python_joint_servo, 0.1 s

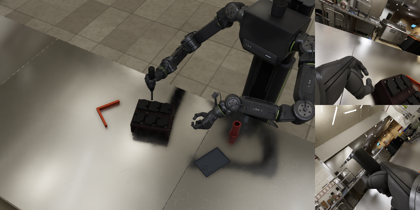R joints 24 35 -20 96 -7 -10 132, 661 -223 258, 64 76 8, 75 -65 14, 0, tips 30 55 86, 16 30 59, 5 29 59, -7 25 56, -18 25 53. L joints 61 31 -72 96 29 -49 126, 628 1 169, 27 -81 -52, -87 -44 23, 2, tips 14 -29 90, 15 -51 92, 6 -37 62, -8 -34 55, -18 -33 50. Torso joints 688. Base. Camera 1361 515 1326, -45 -46 -76, -71 71 0
right.servo_j([0.418, 0.608, -0.356, 1.668, -0.117, -0.177, 2.303])
right.gripper.move(0.000)
right.move_thumb(0.030, 0.055, 0.086)
right.move_index(0.016, 0.030, 0.059)
right.move_middle(0.005, 0.029, 0.059)
right.move_ring(-0.007, 0.025, 0.056)
right.move_little(-0.018, 0.025, 0.053)
left.servo_j([1.068, 0.537, -1.248, 1.670, 0.510, -0.860, 2.196])
left.gripper.move(0.002)
left.move_thumb(0.014, -0.029, 0.090)
left.move_index(0.015, -0.051, 0.092)
left.move_middle(0.006, -0.037, 0.062)
left.move_ring(-0.008, -0.034, 0.055)
left.move_little(-0.018, -0.033, 0.050)
torso.move(0.688)
base.move(0.000, 0.000, 0.000)

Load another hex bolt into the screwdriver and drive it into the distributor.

right.servo_j([0.404, 0.597, -0.350, 1.658, -0.126, -0.164, 2.294])
right.move_thumb(0.029, 0.059, 0.083)
right.move_index(0.018, 0.037, 0.045)
right.move_middle(0.004, 0.038, 0.048)
right.move_ring(-0.009, 0.037, 0.043)
right.move_little(-0.019, 0.035, 0.037)
left.servo_j([1.067, 0.538, -1.248, 1.671, 0.509, -0.860, 2.197])
left.move_index(0.015, -0.050, 0.092)
